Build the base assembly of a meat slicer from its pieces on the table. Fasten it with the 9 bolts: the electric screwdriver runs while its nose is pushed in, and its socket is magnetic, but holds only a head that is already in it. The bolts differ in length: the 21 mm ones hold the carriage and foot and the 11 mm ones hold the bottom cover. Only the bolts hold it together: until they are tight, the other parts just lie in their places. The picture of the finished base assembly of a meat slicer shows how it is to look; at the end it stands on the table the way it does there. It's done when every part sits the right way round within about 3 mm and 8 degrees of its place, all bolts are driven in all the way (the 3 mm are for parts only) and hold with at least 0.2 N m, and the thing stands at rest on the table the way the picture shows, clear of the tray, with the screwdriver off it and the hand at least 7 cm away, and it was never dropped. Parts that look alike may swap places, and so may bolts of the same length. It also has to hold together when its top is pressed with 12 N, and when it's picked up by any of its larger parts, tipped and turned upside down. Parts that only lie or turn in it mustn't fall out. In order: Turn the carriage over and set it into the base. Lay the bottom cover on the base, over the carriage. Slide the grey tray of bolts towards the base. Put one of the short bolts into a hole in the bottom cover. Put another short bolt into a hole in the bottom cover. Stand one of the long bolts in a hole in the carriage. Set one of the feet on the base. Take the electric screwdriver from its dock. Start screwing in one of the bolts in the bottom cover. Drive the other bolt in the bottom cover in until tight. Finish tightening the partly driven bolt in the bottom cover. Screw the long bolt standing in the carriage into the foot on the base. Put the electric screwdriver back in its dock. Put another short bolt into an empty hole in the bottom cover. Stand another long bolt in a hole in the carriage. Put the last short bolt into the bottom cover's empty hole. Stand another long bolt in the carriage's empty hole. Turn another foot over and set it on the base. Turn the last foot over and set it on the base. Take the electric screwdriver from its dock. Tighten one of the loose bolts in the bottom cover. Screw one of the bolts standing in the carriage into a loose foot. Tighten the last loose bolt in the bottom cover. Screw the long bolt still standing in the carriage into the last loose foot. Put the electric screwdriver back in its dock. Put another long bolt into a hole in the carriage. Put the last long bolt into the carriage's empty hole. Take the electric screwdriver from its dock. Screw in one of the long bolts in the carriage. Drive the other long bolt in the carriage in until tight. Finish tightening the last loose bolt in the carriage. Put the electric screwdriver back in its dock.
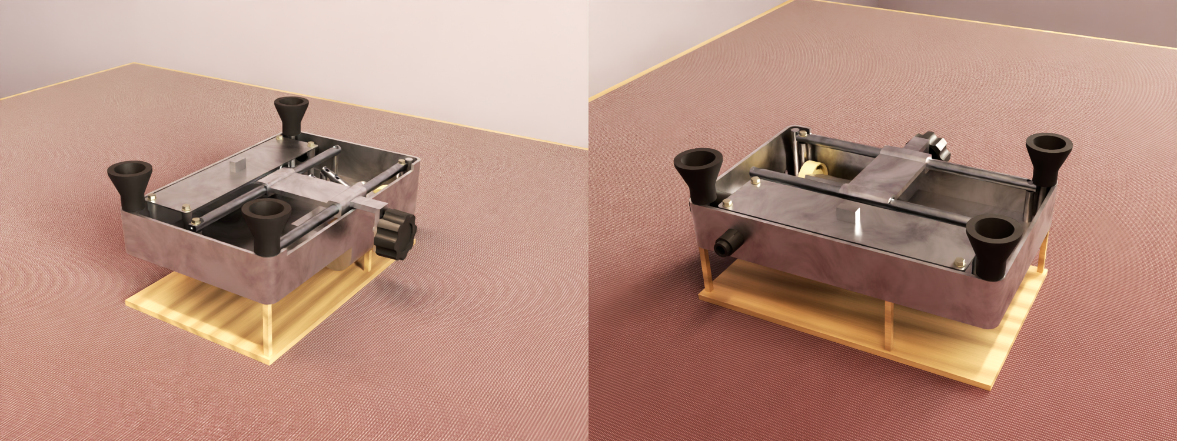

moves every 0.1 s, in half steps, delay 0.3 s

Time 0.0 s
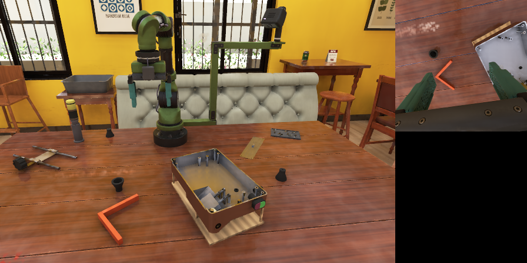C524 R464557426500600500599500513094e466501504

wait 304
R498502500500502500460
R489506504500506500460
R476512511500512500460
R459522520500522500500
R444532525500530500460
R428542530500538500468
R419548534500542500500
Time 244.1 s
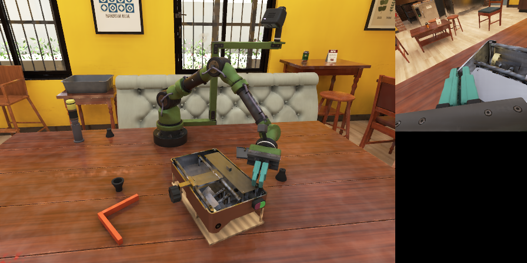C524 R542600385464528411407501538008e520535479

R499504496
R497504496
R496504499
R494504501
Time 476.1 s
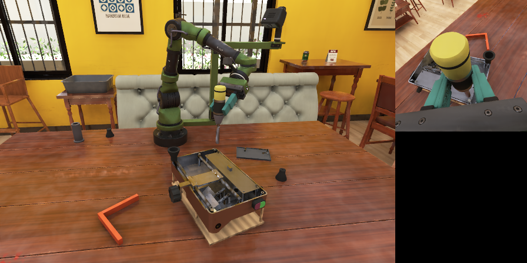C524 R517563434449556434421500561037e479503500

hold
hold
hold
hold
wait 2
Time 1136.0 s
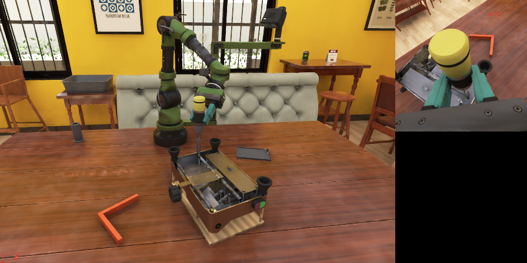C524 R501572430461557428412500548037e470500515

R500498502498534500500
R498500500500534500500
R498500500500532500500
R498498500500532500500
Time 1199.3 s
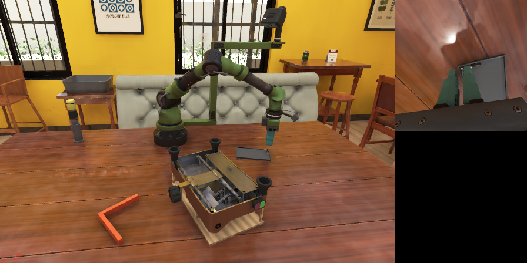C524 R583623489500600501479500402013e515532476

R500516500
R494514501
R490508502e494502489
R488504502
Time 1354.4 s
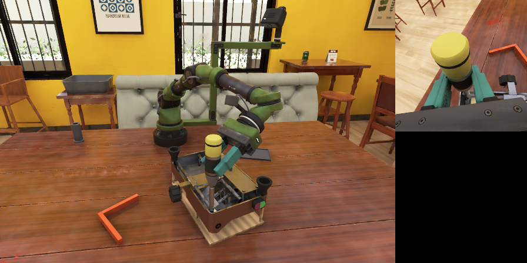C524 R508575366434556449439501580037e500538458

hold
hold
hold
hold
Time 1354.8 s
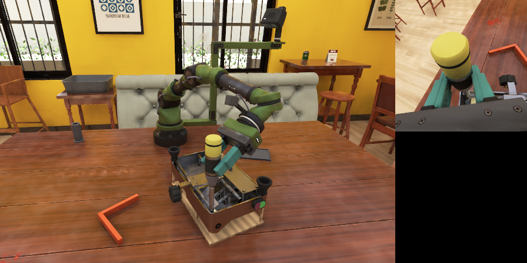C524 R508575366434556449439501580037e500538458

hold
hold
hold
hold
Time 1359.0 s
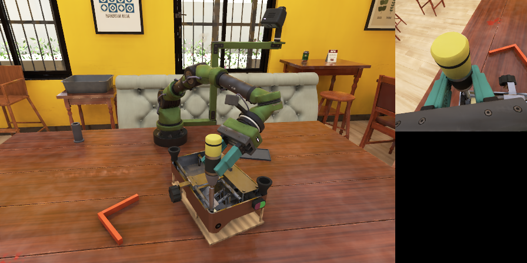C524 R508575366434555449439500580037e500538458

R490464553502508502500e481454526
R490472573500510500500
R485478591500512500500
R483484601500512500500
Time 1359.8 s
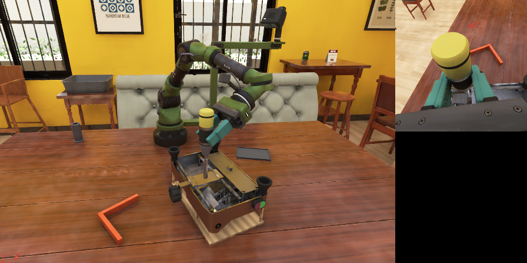C524 R504567391430556456447501585037e493521471

R483490603500514502500
R485492592500512502500
R490494577500510500500
R492494554
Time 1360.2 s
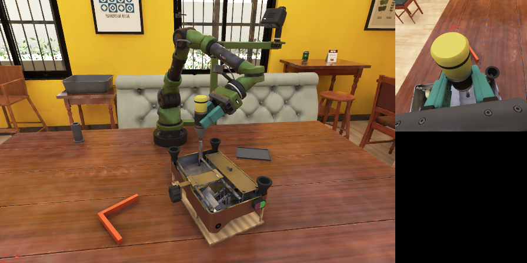C524 R500565414426556463456501590037e489510484

R494494534500504500500
hold
hold
hold
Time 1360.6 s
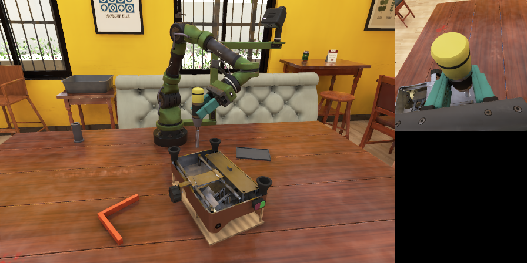C524 R498564429424556467461500592037e485506493

R500500500
hold
R500498500
hold
hold
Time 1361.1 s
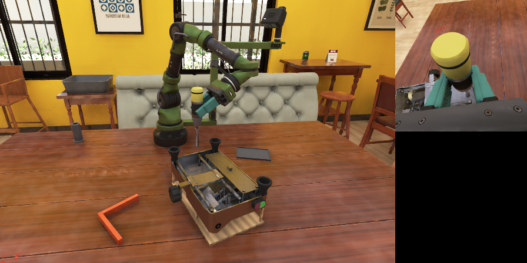C524 R498564430423556468462500592037e485505494

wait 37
R502506502
R507516505
R511526506
R511532506
R507528505
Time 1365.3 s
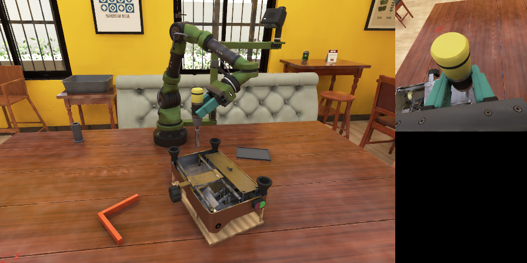C524 R498565431423556468462501592037e485505494

R505516503e502504487
R502508502
R500506500
R500504500
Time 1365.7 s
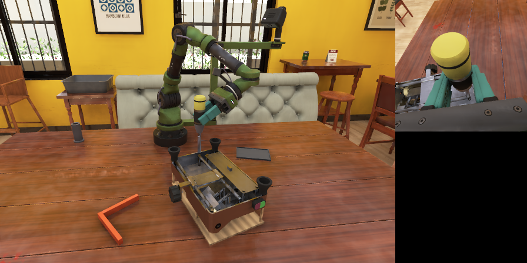C524 R500571432423556468462501592037e487507492

R500504500
hold
hold
hold
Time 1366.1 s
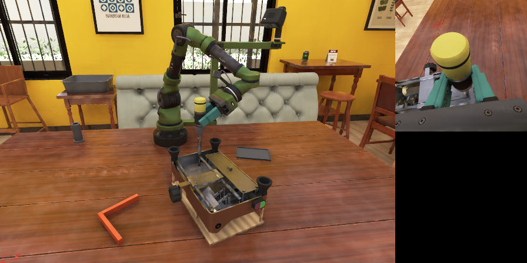C524 R500572432423556468462501592037e487507490

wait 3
R498502500
R496506501
R496506499
R498506498
R500506498
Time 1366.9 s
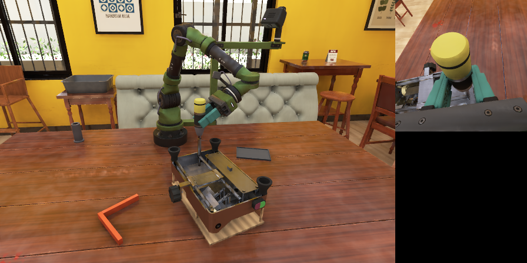C524 R500573432423556468462501592037e487507490

R500506500
hold
R500506502
hold
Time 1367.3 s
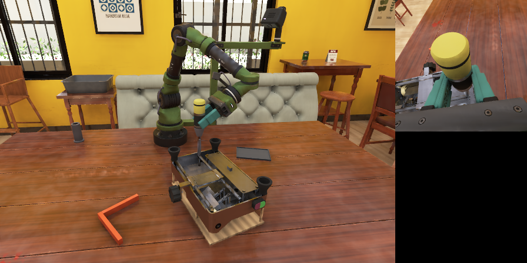C524 R500574431424556468462500592037e487507490

R496504503
R496504501
hold
R496504501
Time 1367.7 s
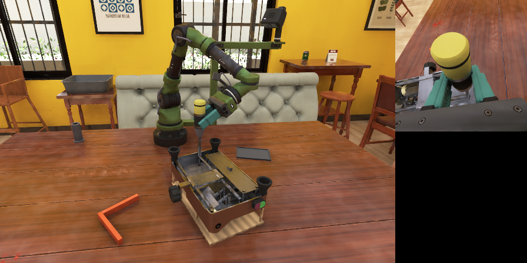C524 R500574432424556468462501592037e487507490

R496504499
R498504498
hold
R498504500
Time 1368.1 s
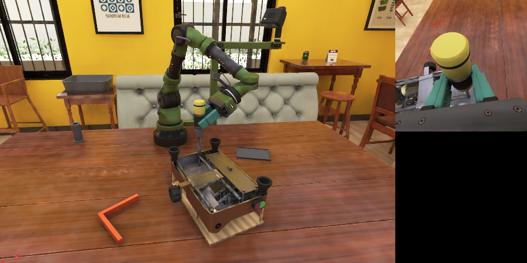C524 R500574432424556468462501592037e487507490

hold
R498504502
hold
hold
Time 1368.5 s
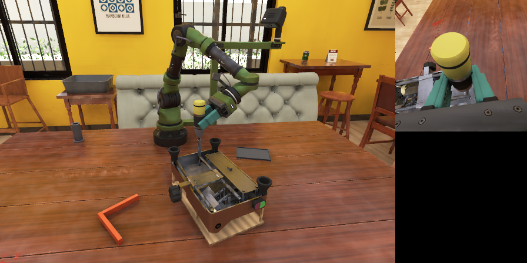C524 R500574431424556468462501592037e487507490

hold
hold
hold
hold
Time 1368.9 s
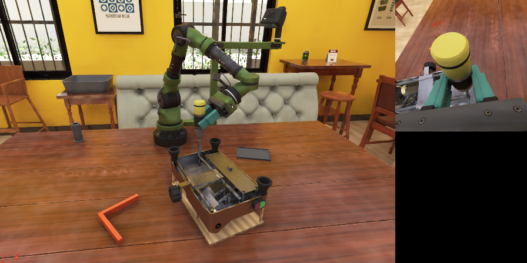C524 R500574432424556468462501592037e487507490

hold
R496506501
R496510501
hold
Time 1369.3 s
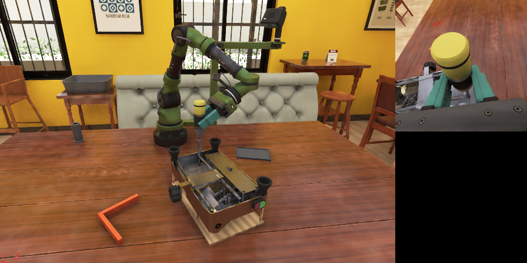C524 R500574432424556468462501592037e487507490

hold
R498506500
hold
hold
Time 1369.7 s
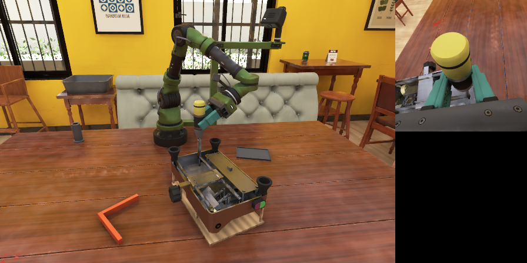C524 R500575432424556468462501592037e487507490

R496508501
hold
hold
hold
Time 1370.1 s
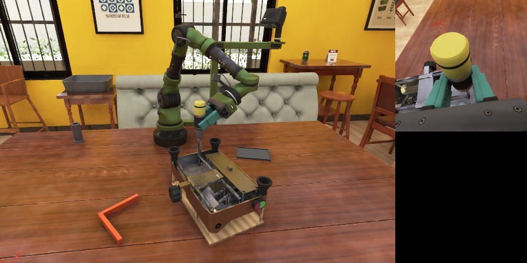C524 R500575431424556467460501592037e487507490

hold
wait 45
R496504501
R496498501
R494490501500502502500
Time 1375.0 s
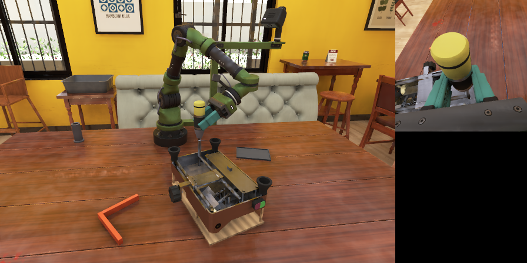C524 R500575431424556468462501592037e487508489

R491480504500504502500
R474474513501510504500
R455472521501516504500
R437482533500524500500
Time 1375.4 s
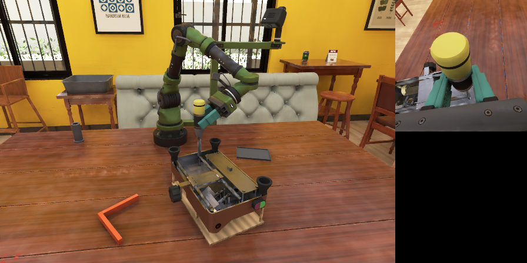C524 R500574432424557468462502593037e487507490

R421492544500532500500
R410498550500536500500
R408498550500536500500
R406500551500538502500
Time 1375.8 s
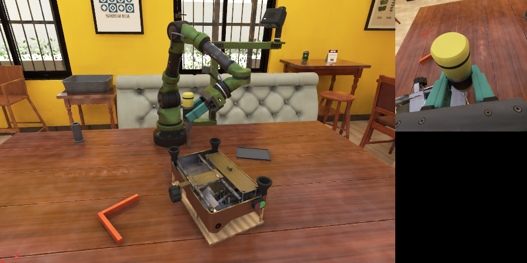C524 R488569438419556480477501597037e482505494

R404500551500538502500
R406500551500538500500
R408500550500538500500
R408500550500538502500
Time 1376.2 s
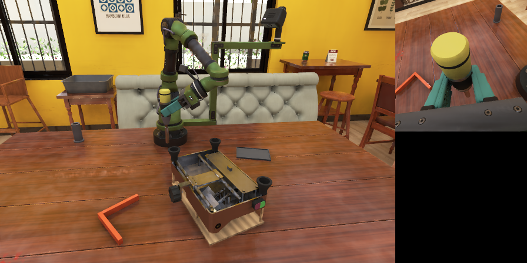C524 R467570449417556504505500600037e475502502

R406500551500536502500
R408502550500536500500
R410502552500538500500
R410500552500538502500
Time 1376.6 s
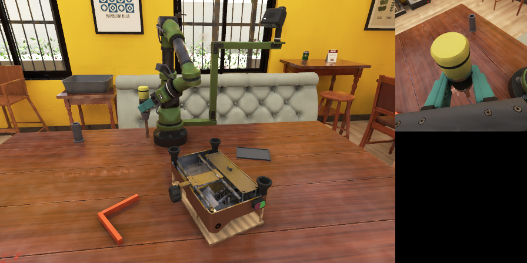C524 R447570461422556527533500594037e470500509

R410500552500536502500
R410500550500536500500
R410500550500536500500
R409500548500536502500
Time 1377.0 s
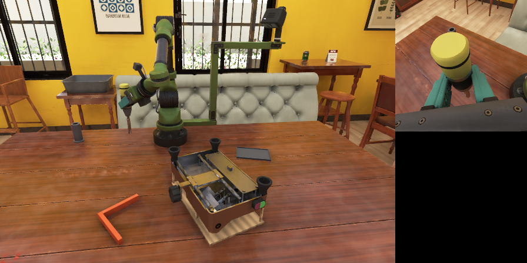C524 R427571473433556549559500581037e466500512

R409500548500536502500
R409500548500536502500
R409500546500536502500
R409500546500536502500
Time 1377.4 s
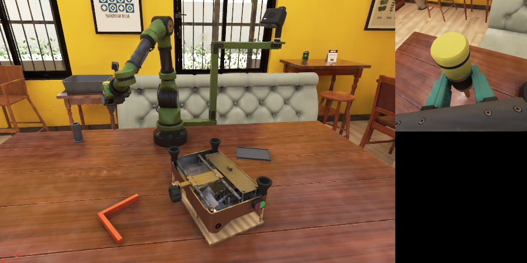C524 R407571484450556566579500561037e464500509

R409498546500536502500
R409498546500536502500
R409500544500536502500
R409500544502536500500
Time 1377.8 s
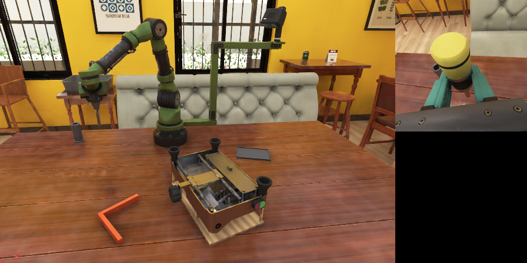C524 R388572495470556577593500536037e458503498

R409500544502536500500
R418500540500532502500
R429500534500526502500
R447500522500520502500
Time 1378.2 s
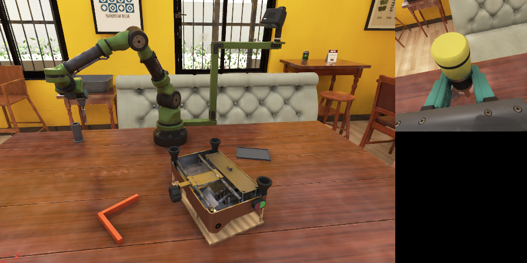C524 R368572505494556583600499507037e443511484

R466500515502512502500
R483498507502504500500
R494498501
hold
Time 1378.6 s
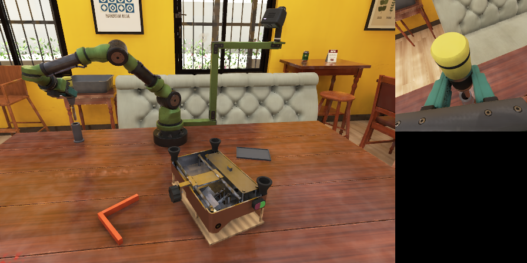C524 R355573512510556582599500488037e425523479

hold
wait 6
R500502500
R500508500
R500520502
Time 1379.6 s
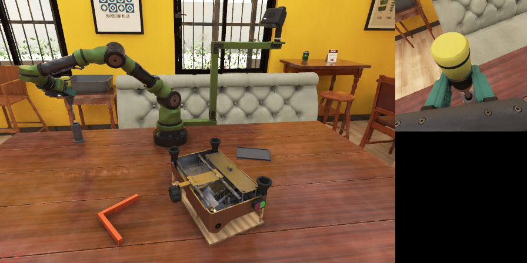C524 R354573512511556582599500487037e423525479

R500536502
R500554500
R500568500
R500572500e484528483
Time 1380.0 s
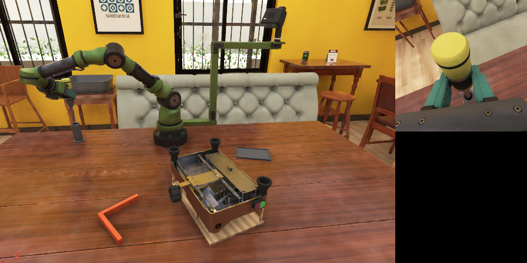C524 R354576513511556582599500487037e422526479

R500566500
R500554498
R500538500
R500522500
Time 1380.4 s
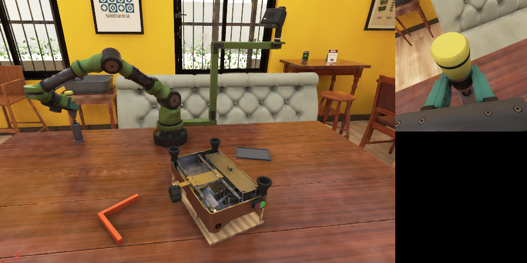C524 R354591513511556582599500487037e419530477

R502512498
R500508498500500500529
hold
R500502500
